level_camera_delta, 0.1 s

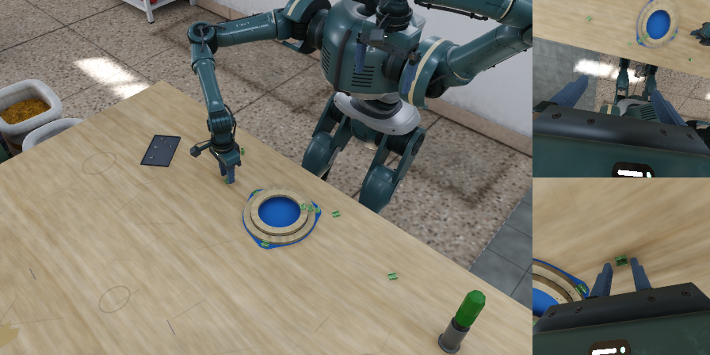R -151 974 962, 1 100 0, -56 0 83, 33. L 237 543 830, 0 100 0, -71 0 70, 110. Base. Camera 1759, -2 72 70, 100 3 0

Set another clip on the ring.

R499506501500499500500
